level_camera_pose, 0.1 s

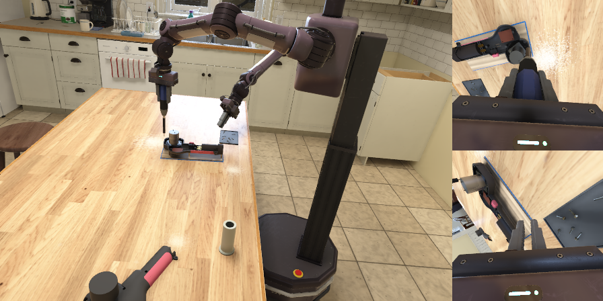R 31 642 1425, -43 68 -59, 51 72 46, 10. L -220 473 1262, 1 100 5, -96 0 29, 32. Base. Camera 725, 4 48 87, 100 -9 0
R508660606457568441551572546010 L445618565501600505404500529032 B500500500

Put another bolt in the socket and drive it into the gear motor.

R510661608462577449578556526010 L446624566501600505404500529000
